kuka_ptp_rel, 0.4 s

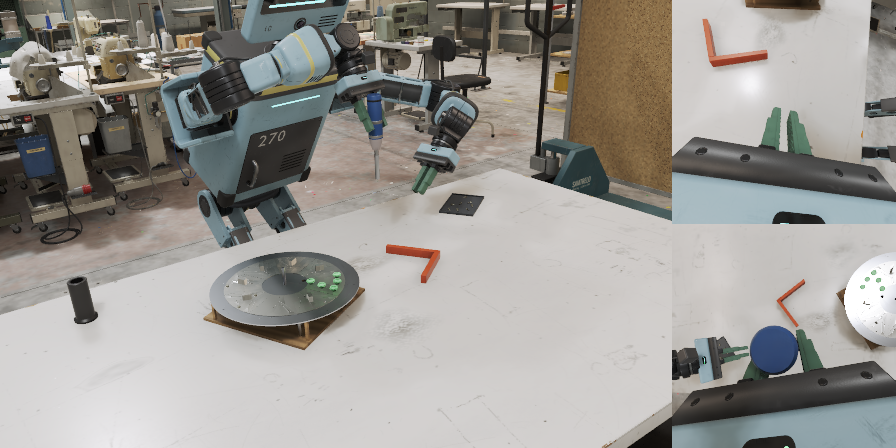R joints 138 21 -81 106 -100 97 -96, 520 -42 306, 50 1 -87, 0 -100 -1, 34. L joints 101 49 -78 101 -69 56 -52, 518 117 101, 0 -72 -69, -100 3 -3, 11. Torso joints 355. Base. Camera 1489 -1026 645, -69 60 -39, 67 74 -6

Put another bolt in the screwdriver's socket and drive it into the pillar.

R: PTP_REL {A1 -1.13, A2 15.29, A3 -0.06, A4 8.08, A5 0.16, A6 -2.31, A7 -6.94}
R: GRIP(0.0)
L: PTP_REL {A1 7.96, A2 3.59, A3 -5.56, A4 1.34, A5 -11.44, A6 15.33, A7 -11.82}
L: GRIP(13.7)
SET_torso({t1 -2.1})
